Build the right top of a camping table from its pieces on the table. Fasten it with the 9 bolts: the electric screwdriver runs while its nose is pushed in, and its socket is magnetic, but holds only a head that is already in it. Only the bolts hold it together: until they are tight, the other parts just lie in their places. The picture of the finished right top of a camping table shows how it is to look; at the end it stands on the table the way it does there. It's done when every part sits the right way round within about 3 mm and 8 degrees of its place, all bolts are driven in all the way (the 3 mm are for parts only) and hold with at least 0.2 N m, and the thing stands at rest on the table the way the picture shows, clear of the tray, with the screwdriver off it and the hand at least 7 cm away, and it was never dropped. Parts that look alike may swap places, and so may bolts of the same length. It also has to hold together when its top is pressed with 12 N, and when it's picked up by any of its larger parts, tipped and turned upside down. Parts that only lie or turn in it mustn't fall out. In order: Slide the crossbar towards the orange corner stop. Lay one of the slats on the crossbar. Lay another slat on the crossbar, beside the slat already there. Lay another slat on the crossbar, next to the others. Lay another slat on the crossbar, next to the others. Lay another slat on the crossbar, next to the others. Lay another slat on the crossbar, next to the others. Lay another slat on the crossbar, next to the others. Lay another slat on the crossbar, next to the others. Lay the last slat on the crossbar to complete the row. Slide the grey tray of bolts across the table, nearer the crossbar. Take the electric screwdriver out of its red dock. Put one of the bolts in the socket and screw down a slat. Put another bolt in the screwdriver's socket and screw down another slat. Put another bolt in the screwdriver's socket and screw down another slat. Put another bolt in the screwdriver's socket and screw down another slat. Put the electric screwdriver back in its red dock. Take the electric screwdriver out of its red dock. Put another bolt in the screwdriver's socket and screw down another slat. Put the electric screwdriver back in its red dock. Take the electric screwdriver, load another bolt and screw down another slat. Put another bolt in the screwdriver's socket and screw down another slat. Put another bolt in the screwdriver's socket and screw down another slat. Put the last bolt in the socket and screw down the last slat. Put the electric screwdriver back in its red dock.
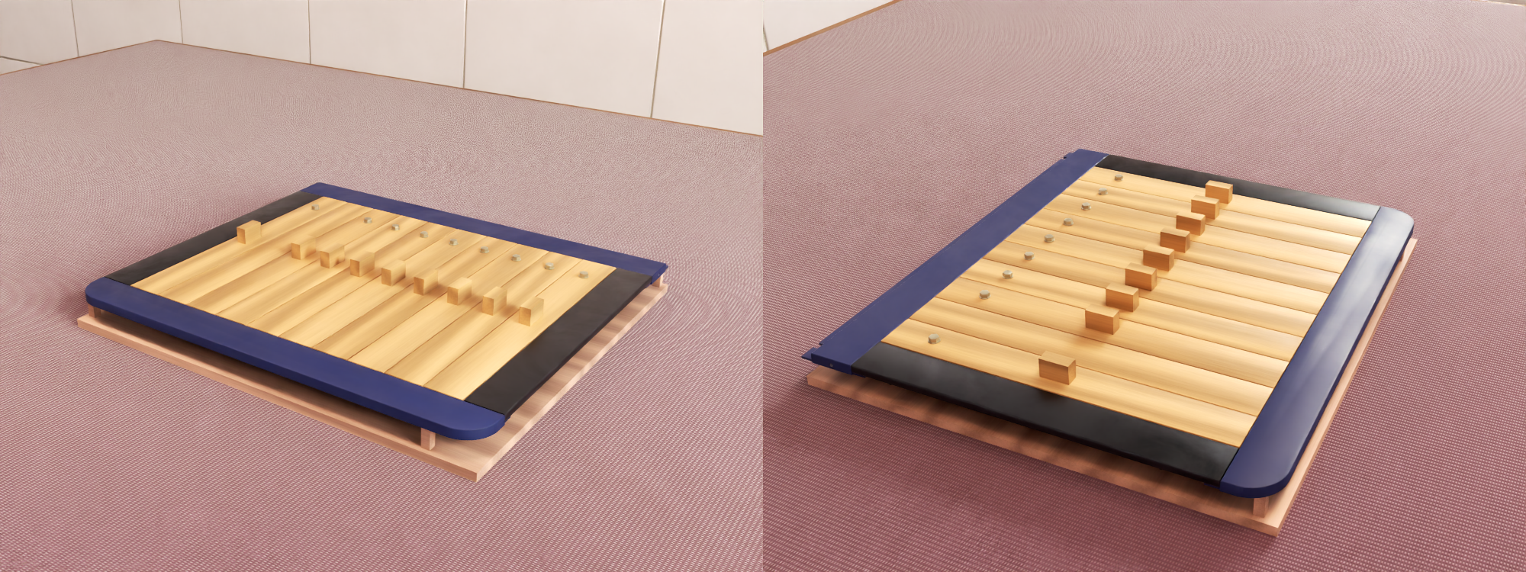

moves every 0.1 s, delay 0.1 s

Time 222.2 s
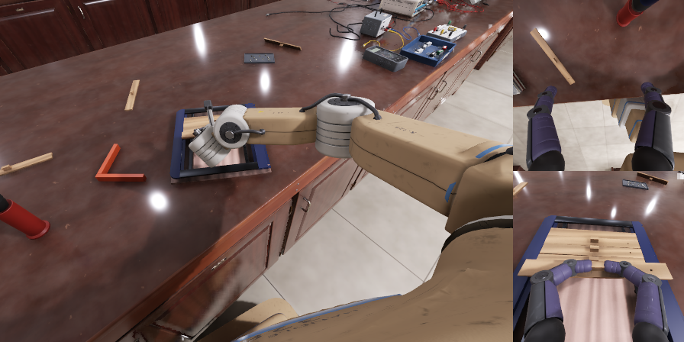C550 R470618388492549587599494512013t500484629i500514630e537568329 L372576274500600500579500561126t500575646i500426647e378503221 E472550

R502509499
R502504500
R502501500
hold
R502499499
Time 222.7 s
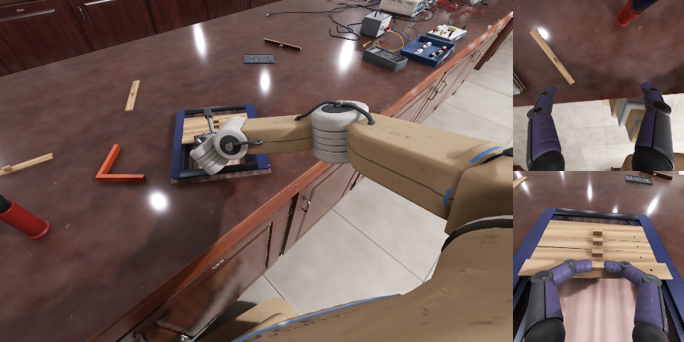C550 R469623388491549587599495513013t500484629i500514630e536570328 L372576274500600500579500561126t500575646i500426647e378503221 E472550

hold
hold
hold
hold
hold
hold
hold
hold
hold
hold
hold
hold
hold
Ri500493497
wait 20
R501499499
R502500500
R502502500
R502502500
